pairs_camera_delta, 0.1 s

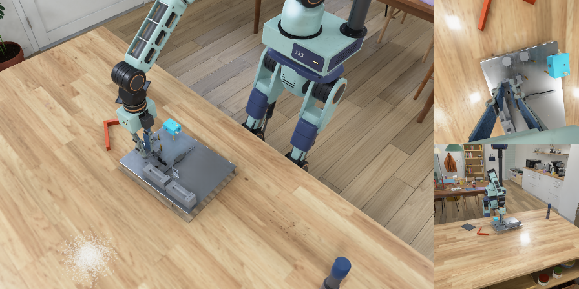R -224 12 1186, 1 66 75, 64 -58 50, 15. Base. Camera 1765, 0 -66 -75

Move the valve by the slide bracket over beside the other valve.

position x=+1 y=+6 z=+6 rotation rx=+0.2 ry=+0.0 rz=+0.3 grip=-15
